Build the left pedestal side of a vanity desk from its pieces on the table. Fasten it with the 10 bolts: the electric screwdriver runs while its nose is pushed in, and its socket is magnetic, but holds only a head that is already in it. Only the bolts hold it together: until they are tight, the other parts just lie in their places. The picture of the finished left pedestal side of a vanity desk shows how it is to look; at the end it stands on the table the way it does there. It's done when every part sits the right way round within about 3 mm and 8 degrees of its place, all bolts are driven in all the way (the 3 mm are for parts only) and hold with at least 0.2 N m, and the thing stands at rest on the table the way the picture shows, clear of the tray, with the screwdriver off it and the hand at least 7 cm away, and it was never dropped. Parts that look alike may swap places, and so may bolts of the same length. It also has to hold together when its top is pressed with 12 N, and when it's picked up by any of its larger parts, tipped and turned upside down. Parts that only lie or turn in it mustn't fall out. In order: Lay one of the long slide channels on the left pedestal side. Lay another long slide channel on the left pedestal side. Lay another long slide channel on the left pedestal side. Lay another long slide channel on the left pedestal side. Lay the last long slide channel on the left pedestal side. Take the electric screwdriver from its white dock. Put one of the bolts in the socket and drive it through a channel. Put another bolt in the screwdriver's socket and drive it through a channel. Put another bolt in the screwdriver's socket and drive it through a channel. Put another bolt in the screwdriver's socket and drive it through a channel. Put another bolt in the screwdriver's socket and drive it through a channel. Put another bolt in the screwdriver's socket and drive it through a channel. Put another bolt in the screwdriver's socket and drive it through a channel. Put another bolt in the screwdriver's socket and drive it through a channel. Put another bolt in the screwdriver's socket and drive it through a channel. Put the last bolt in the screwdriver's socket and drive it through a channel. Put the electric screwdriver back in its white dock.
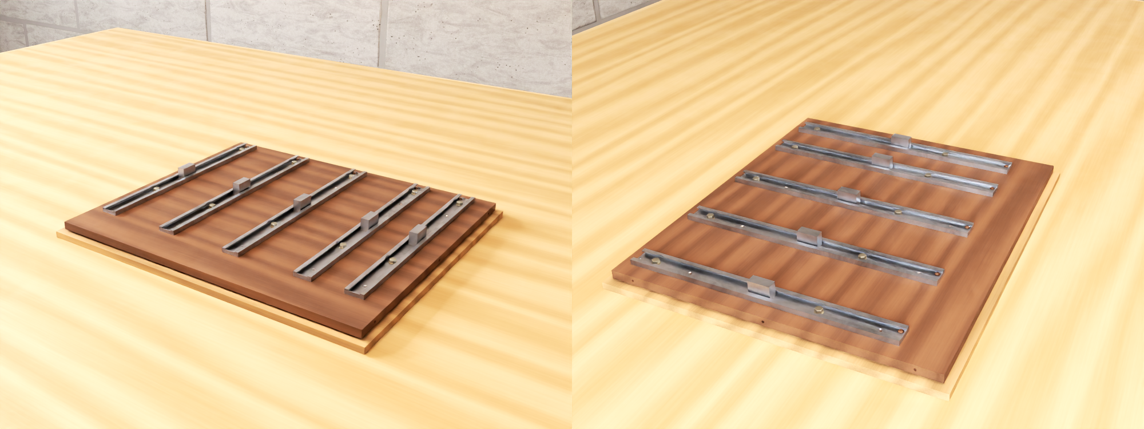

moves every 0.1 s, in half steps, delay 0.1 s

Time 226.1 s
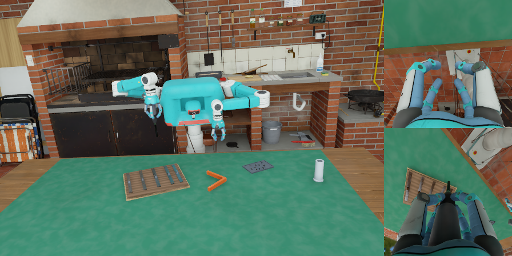C520 R434620652500600500599500488023t500483623i516500623m500519622r480500623e382586698 L529674682501600502418502443040t500527623i526500623m500473623r473500623e600618691

R497496497500496500500t499520489i476502486m494469479r533502478 L496498505500498500500 B514455454
R502494496500496500500t499520489i476502486m494469479r533502478 L498496506500496500500 B513452458
R504492495500496500500t499520489i476502486m494469479r533502478 L501496509500496500500 B512449464
R506496492500496500500t499520489i476502486m494469479r533502478 L503496508500496500500 B512447471
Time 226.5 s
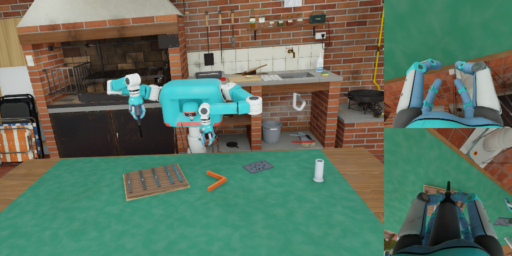C520 R412621657500600500595500469023t500483623i516500623m500519622r480500623e370586713 L510674667502600502408502460040t500527623i526500623m500473623r473500623e582618660

R508496492500496500500t499520488i476502486m494469479r533502478 L507496509498494499500 B512445476
R509494489500494500500t498520488i476502486m494469479r533502478 L508496508498494499500 B512444482
R512494488500494500500t498520488i476502486m494469479r533502478e515494491 L510498506500494500500e509492499 B512442489
R516494487499494502500t498520489i476502486m494469479r533502478 L515498506500494500500 B512441496
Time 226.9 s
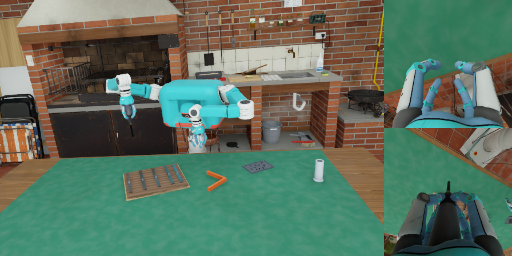C520 R399621661500600500591500460023t500483623i516500623m500519622r480500623e367586723 L498674662502600501405502470040t500527623i526500623m500473623r473500623e567618644

R517494485499494502500t498520489i476502486m494469479r533502478 L517496507500494500500 B510440504
R518492484498494499500t498520489i476502486m494469479r533502478 L517494507499494502500 B508439512
R523494486500492500500t498520488i477502486m494469479r533502478 L520496508499492502500 B509439518
R521494485500494500500t498520488i477502486m494469479r533502478 L522498505500492500500 B517439525
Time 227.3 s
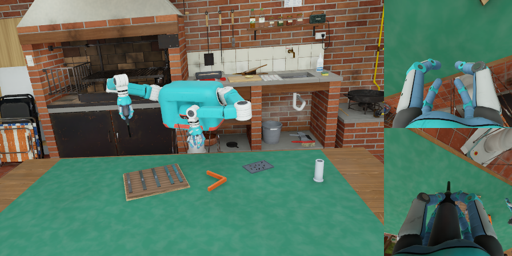C520 R397621659500600500591500459023t500484623i516500623m500519622r480500623e368586723 L496674660502600501405502470040t500527623i526500623m500473623r473500623e564617638

R522498479500494500500t498520488i477502486m494469479r533502478 L523500503501494498500 B529440538
R528500468500492500500t498520488i477502486m493469479r533502477 L527500503502492501500 B541441552
R538498466500488500500t498520488i477502486m493469479r533502477 L533498503502490501500 B551443563
R541494469500488500500t498520488i477502486m493469479r533502478 L535498504500490500500 B559446569
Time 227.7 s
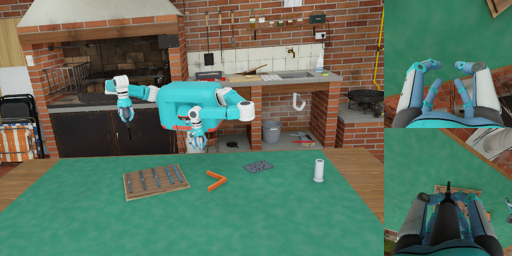C520 R401621643500600500594500467023t500484623i516500623m500519622r480500623e369586705 L500674652501600501408502462040t500527623i526500623m500473623r473500623e569616631

R533496477500492500500t498520488i477502486m493469479r533502478 L531498504500492500500 B563449572
R526498485500496500500t498520489i477502487m493469479r533502478 L523498501500494500500 B562452572
R520492498t498520489i477502487m493469479r533502478 L518496503 B558454568
R509492504t498520489i477502487m493469479r533502478 L511496500500502500500 B551456561
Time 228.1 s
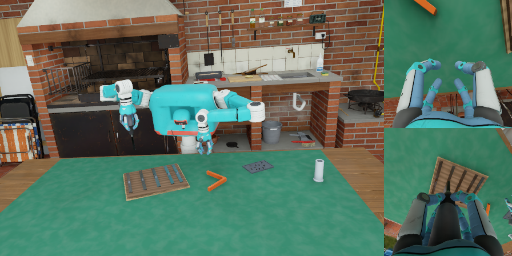C520 R413621606500600500599500485023t500484623i516500623m500519622r480500623e374586664 L509674634501600502416502445040t500527623i526500623m500473623r473500623e580616624

R500494511498504499500t498520489i477502487m493469479r533502478 L502496496500504500500 B541458553
R489494515498506499500t498520488i477502486m493469479r533502477 L496496494500506500500 B529459543
R481492520500508500500t498520488i477502487m493469479r533502478 L490494494498508499500
R479494519500508500500t498520488i477502487m493469479r533502478 L488496493498508499500
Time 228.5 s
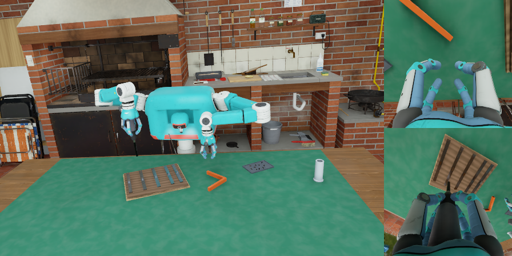C520 R419621588500600500600500491023t500484623i516500623m500519622r480500623e373586642 L513674620501600502419502441040t500527623i526500623m500473623r473500623e584615618

R483494521499508502500t498520488i477502487m493469479r533502478e477494514 L487496495500508500500
R457496521500512500500t498520489i477502487m493469479r533502478 L471498486500510500500
R456500518500510500500t498520489i477503487m493469479r533502478 L469498485500510500500
R480496516t498520488i478503487m493469479r533502478 L487498495
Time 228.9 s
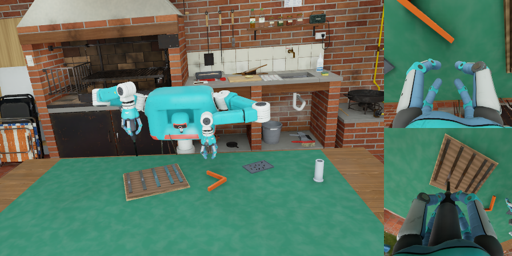C520 R417621589500600500599500489023t500484623i516500623m500519622r480500623e370585640 L512674619501600502418502442040t500527623i526500623m500473623r473500623e584616620

Rt498520488i478503487m493469479r533502478
Rt498520488i478503487m493469479r533502478 L502498501
R500496500t498520489i478503487m493469479r533502478
Rt498520489i478503487m493469479r533502478
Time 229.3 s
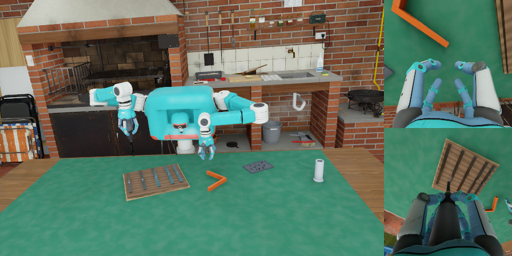C520 R415621590500600500599500487023t500484623i516500623m500519622r480500623e367585641 L510674618501600502417502444040t500527623i526500623m500473623r473500623e582616619

R500494504t498520488i478503487m493469479r533502477 B500500500
Rt498520488i478503487m493469479r533502478
R494496504t498520488i478503487m493469479r533502478 L497498503
R502496501t498520488i478503487m493469479r533502478
